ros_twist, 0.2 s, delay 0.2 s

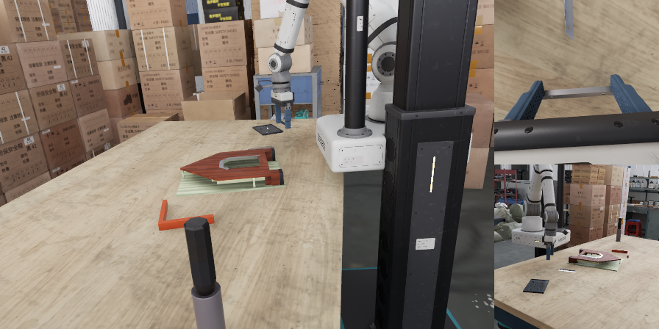R 355 311 88, 0 -1 -100, 95 30 0, 87. Base. Camera -1004 390 427, 94 5 -34, 2 -100 -8

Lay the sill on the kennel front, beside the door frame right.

twist: {linear: {x: -0.199, y: 0.114, z: 0.000}, angular: {x: 0.00, y: 0.00, z: -0.14}}
gripper: {position: 0.086}
cmd_vel: {linear: {x: 0.000, y: 0.000}, angular: {z: 0.00}}
